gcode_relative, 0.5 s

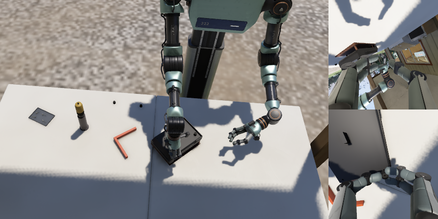R 569 -179 844, 1 2 -100, 87 50 2, 5, tips 0 -11 129, 12 11 130, -12 11 130. L 501 124 880, 47 -83 -31, 83 29 47, 23, tips 0 21 145, 12 -19 146, -12 -19 146. Base. Camera 1279 -284 2164, -59 4 -81, -4 100 7

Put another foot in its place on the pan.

T1 G91 G1 X-1.2 Y1.1 Z-11.1 A0.2 B-0.4 C0.0 S0.0
T2 G91 G1 X0.0 Y0.0 Z0.0 A0.0 B0.0 C0.0 S22.6
